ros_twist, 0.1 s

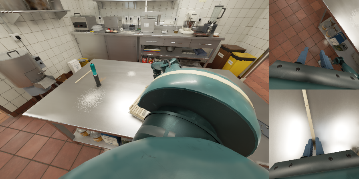R 248 -793 16, -30 -27 -92, -66 75 0, 11. L 446 295 282, 38 -18 -91, -42 -91 0, 40. Base. Head -56 42. Camera 76 -70 557, 41 -62 -67, -83 -55 0

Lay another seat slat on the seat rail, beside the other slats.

right_twist: {linear: {x: 0.000, y: 0.000, z: 0.000}, angular: {x: 0.00, y: 0.00, z: 0.00}}
right_gripper: {position: 0.000}
left_twist: {linear: {x: 0.000, y: 0.000, z: 0.000}, angular: {x: 0.00, y: 0.00, z: 0.00}}
left_gripper: {position: 0.040}
cmd_vel: {linear: {x: 0.000, y: 0.000}, angular: {z: 0.00}}
head: {pan: 0.00, tilt: 0.00}
